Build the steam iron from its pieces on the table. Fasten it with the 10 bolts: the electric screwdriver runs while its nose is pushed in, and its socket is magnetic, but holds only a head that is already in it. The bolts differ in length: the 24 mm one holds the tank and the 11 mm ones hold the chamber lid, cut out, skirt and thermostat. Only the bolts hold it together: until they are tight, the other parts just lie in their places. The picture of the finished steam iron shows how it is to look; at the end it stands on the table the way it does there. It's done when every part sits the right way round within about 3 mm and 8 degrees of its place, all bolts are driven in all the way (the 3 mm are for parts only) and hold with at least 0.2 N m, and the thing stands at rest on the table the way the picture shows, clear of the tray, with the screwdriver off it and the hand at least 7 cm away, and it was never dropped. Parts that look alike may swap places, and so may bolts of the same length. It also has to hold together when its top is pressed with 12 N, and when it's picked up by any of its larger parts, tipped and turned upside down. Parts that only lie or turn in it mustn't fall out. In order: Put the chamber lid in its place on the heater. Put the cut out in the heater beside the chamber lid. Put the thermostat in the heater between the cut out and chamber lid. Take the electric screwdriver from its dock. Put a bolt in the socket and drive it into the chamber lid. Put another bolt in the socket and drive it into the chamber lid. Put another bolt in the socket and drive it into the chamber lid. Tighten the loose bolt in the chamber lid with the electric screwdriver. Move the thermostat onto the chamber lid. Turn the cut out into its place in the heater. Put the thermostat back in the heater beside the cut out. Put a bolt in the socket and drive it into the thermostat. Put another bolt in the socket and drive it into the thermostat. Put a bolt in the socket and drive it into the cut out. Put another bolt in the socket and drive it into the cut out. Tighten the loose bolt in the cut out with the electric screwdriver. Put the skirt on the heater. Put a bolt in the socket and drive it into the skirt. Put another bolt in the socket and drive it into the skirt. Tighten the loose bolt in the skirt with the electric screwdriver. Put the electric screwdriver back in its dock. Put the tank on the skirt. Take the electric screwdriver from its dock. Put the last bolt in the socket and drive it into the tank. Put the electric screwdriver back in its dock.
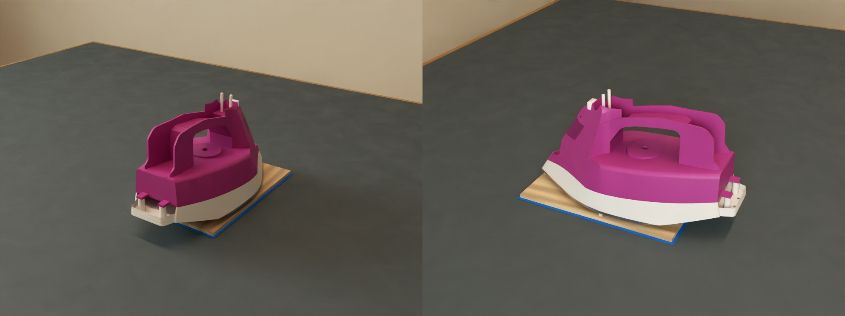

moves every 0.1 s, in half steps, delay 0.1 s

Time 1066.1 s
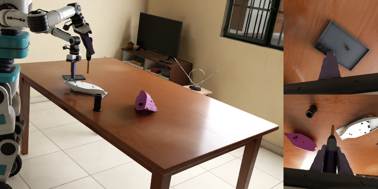C519 R442606720536589528440499580029e391558633 L401680825501600500534499594000e339601867

L489508515
L489508515
L488508517
L486506519
L489496513502498502500
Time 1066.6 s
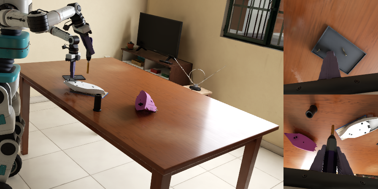C519 R442606720536589528440499580029e391558633 L399680829501600500534499594000e336599870

L495484508500496500514
L508470501497482490509
L515462493496468482500
L513474493497474486500
L506490497499488494500
